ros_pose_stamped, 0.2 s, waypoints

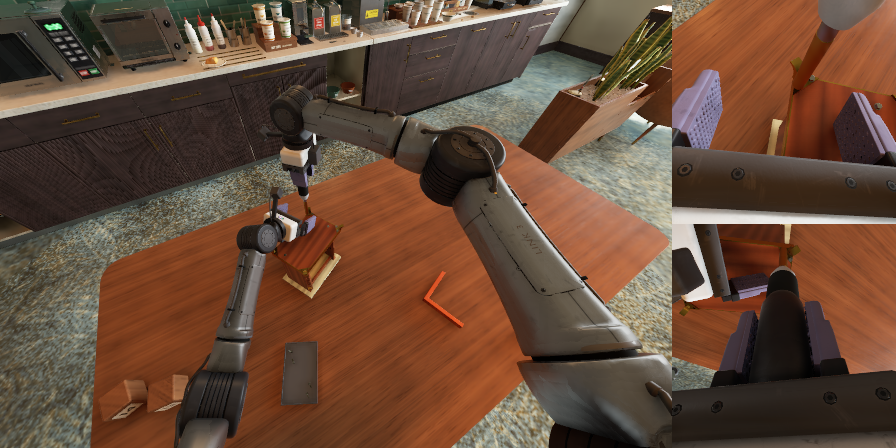R 668 -162 358, 0 1 -100, 73 -69 0, 34. L 665 -124 212, 49 -74 -46, -83 -56 0, 94. Base. Head -27 54. Camera 225 -33 766, 52 -27 -81, -45 -89 0
right_pose: {position: {x: 0.6685, y: -0.1620, z: 0.3576}, orientation: {x: -0.918, y: -0.396, z: -0.004, w: 0.002}}
right_gripper: {position: 0.0345}
left_pose: {position: {x: 0.6654, y: -0.1244, z: 0.2122}, orientation: {x: 0.753, y: -0.402, z: 0.459, w: 0.247}}
left_gripper: {position: 0.0940}
base: {forward: 0.0000, left: 0.0000, turn_left: 0.000}
head: {pan: -0.471, tilt: 0.942}

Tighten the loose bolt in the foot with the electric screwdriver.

right_pose: {position: {x: 0.6683, y: -0.1618, z: 0.3578}, orientation: {x: -0.918, y: -0.396, z: -0.004, w: 0.002}}
right_gripper: {position: 0.0000}
left_pose: {position: {x: 0.6653, y: -0.1244, z: 0.2112}, orientation: {x: 0.753, y: -0.403, z: 0.460, w: 0.244}}
base: {forward: 0.0001, left: 0.0000, turn_left: 0.000}
head: {pan: -0.473, tilt: 0.941}
